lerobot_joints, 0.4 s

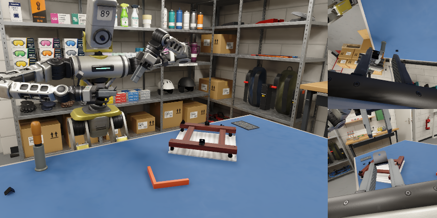R joints 68 67 -84 132 -153 -6 48, 385 -42 291, 35 94 -1, 94 -35 0, 25. L joints 107 36 -84 92 128 -82 -44, 422 43 351, -14 -53 -84, 97 -25 -1, 41. Torso joints 375. Base. Camera 1395 -386 507, -83 49 -26, 51 86 1
{"right_j1.pos": 68.3, "right_j2.pos": 67.1, "right_j3.pos": -83.8, "right_j4.pos": 132.0, "right_j5.pos": -153.3, "right_j6.pos": -6.2, "right_j7.pos": 47.7, "right_grip.pos": 23, "left_j1.pos": 106.8, "left_j2.pos": 35.6, "left_j3.pos": -83.7, "left_j4.pos": 91.6, "left_j5.pos": 128.2, "left_j6.pos": -81.5, "left_j7.pos": -43.9, "left_grip.pos": 37, "t1.pos": 375.0, "forward.pos": 0.0, "left.pos": 0.0, "turn_left.pos": 0.0}

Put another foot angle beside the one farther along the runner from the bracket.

{"right_j1.pos": 69.8, "right_j2.pos": 66.9, "right_j3.pos": -85.4, "right_j4.pos": 131.8, "right_j5.pos": -146.0, "right_j6.pos": -6.8, "right_j7.pos": 40.6, "right_grip.pos": 20, "left_j1.pos": 104.3, "left_j2.pos": 31.4, "left_j3.pos": -81.5, "left_j4.pos": 93.3, "left_j5.pos": 129.3, "left_j6.pos": -78.1, "left_j7.pos": -44.4, "left_grip.pos": 37, "t1.pos": 375.3, "forward.pos": 0.0, "left.pos": 0.0, "turn_left.pos": 0.0}
